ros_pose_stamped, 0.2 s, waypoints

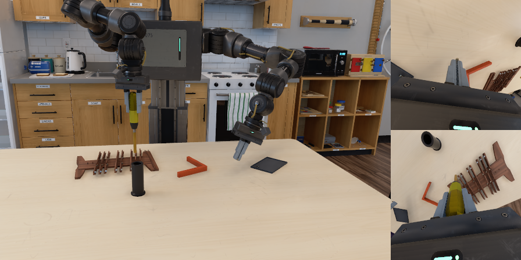R 539 -56 255, 0 1 -100, -17 -99 -1, 29. L 529 323 84, 11 -38 -92, 18 -90 40, 2. Base. Camera 1677 187 503, -96 -2 -27, -3 100 2
right_pose: {position: {x: 0.5390, y: -0.0561, z: 0.2555}, orientation: {x: -0.996, y: 0.085, z: -0.001, w: 0.004}}
right_gripper: {position: 0.0288}
left_pose: {position: {x: 0.5291, y: 0.3229, z: 0.0841}, orientation: {x: 0.974, y: 0.102, z: 0.036, w: 0.199}}
left_gripper: {position: 0.0018}
base: {forward: 0.0000, left: 0.0000, turn_left: 0.000}

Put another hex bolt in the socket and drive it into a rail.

right_pose: {position: {x: 0.5389, y: -0.0561, z: 0.2564}, orientation: {x: -0.996, y: 0.085, z: -0.001, w: 0.005}}
right_gripper: {position: 0.0000}
left_pose: {position: {x: 0.5454, y: 0.2780, z: 0.0902}, orientation: {x: 0.962, y: -0.006, z: 0.076, w: 0.263}}
left_gripper: {position: 0.0000}
base: {forward: -0.0002, left: 0.0001, turn_left: 0.000}
